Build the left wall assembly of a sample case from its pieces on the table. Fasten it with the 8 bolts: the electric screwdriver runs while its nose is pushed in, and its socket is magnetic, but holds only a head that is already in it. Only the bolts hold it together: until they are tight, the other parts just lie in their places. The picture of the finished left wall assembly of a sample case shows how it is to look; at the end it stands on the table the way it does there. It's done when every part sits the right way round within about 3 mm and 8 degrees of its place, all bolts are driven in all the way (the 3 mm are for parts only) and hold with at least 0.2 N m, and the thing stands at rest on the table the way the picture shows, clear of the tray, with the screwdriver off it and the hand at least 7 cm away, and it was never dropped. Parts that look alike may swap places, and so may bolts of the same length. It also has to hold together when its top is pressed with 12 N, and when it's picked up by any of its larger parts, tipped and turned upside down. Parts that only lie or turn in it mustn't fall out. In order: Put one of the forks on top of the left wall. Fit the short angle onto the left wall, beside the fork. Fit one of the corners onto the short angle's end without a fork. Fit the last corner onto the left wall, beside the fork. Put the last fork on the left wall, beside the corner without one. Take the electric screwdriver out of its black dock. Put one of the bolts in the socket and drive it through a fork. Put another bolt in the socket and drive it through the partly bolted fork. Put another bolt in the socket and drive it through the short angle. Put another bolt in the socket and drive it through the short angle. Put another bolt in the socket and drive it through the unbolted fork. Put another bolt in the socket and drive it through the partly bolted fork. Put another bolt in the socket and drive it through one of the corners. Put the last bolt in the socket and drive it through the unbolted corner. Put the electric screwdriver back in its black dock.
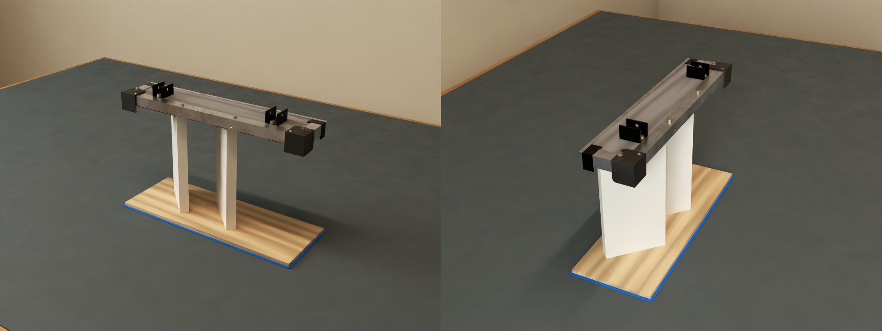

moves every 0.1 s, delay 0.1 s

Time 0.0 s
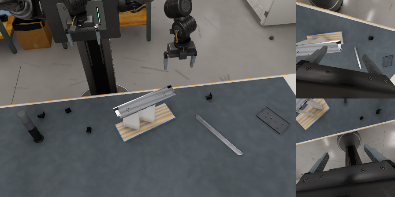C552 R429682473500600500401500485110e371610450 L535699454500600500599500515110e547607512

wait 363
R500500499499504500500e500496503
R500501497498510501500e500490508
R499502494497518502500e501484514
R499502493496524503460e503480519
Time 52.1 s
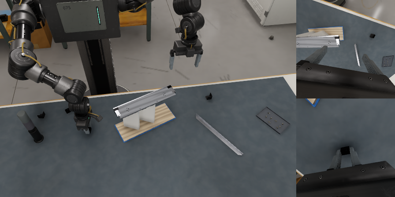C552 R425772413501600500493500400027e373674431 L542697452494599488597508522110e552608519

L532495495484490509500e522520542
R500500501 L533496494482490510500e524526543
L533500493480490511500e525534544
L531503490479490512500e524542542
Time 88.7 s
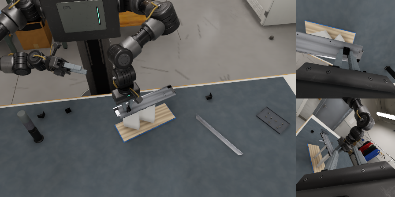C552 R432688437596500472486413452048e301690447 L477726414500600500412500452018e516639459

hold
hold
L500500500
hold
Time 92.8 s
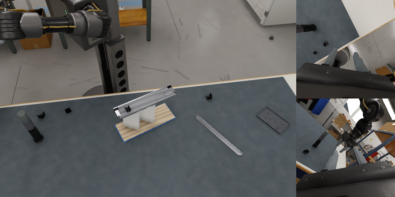C552 R315689490512500401450414494048e272700609 L314714442500600500422500562050e378630433

R504499497 L504500497500499501500 B500500421
R504500497 L504500496 B500500426
R505500496500499500500e495494494 L505500494500499500500 B500500429
R504499494500498500500e490483493 L506499492500498500500 B500500435
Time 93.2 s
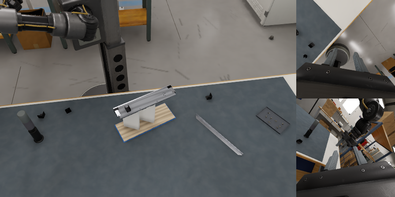C552 R305689513489500401450414506048e289701639 L293713466500600500437500578050e353630443

R503498492500498500500e488479492 L507500491500498500500 B500500439
R503499491500498500500e489482491 L506500490500498500500 B500500444
R503500490500498500500e490487491 L506500489500498500500 B500500450
R502500490500497500500 L506500488500497500500 B500500455
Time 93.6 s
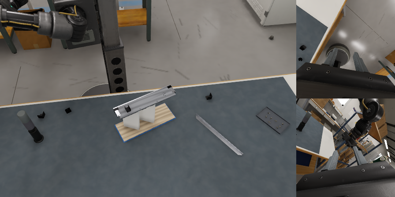C552 R301688529475500403451414513048e302694658 L282713484500600500449500586050e336629452

R502500489500497500500e491492490 L507500487500497500500 B500500461
R502500488500497500500 L507500486500497500500 B500500467
R502500487500497500500 L506500485500497500500 B500500474
R502500487501497500500e490496489 L506500484500497500500 B500500482
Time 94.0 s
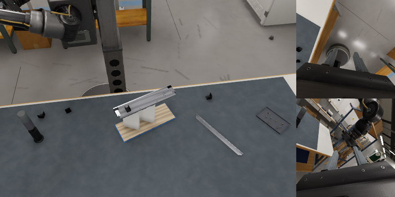C552 R300688538468499405452414517048e312691667 L278713494500600500455500590050e326629457

R502500486501497500500 L507500484500497500500e508497485 B500500489
R501500486500497500500 L508500483500496500500
R502500487500497500500 L507499484 B495500499
R502500490500497500500e493496492 L505499488500497500500 B487500500
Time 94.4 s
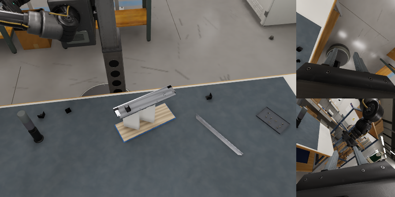C552 R300689535470500405452414516048e312690666 L279714491500600500453500589050e325628454

R503499494 L505499493 B478500500
R504498498 B469500500
B460500500
L502499500 B452500500
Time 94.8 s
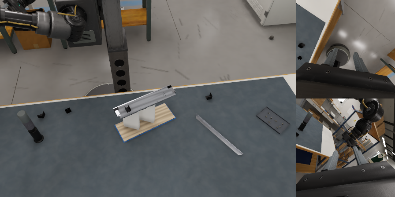C552 R311689535472500404452414514048e319689664 L290714490500600500452500588050e335628452

B446500500
B439500500
B435500500
B432500499
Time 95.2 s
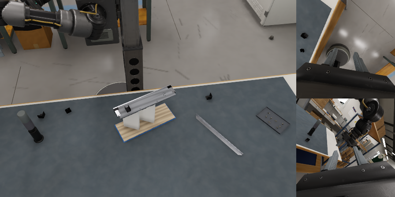C552 R335689538471500404452414515048e341690668 L314714494500600500452500588050e358628455

R501499501 L500499501 B430500499
B429500499
B430500500
R500500499 L501500499 B432500500
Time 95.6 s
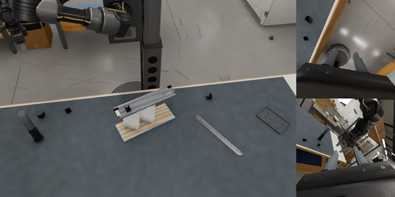C552 R365688543471500404452414515048e371689673 L344713499500600500452500588050e387628460

B434500500
R499500500 L499500500 B438500499
R500500501 B445500499
B452500499
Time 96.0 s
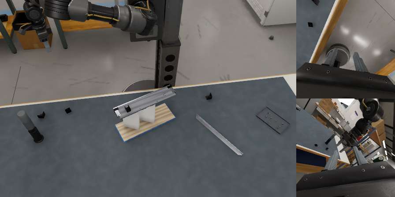C552 R392688547471500404452414515048e399689677 L371713503500600500452500588050e415628464

R498501499 L498502499 B459500500
L498502499 B466500500
B475500500
B485500500
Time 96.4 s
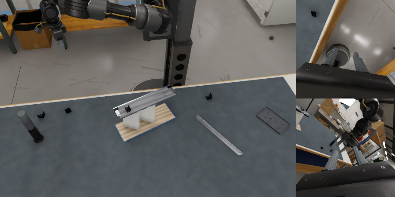C552 R408688550471500404452414515048e417689679 L388713505500600500452500588050e432628467

hold
R497502498500499500500 L498502498 B500500505
R498502494500498500500 L501502493500499499500 B501500514
R501500488500497500500 L506500486501497500500 B500500525
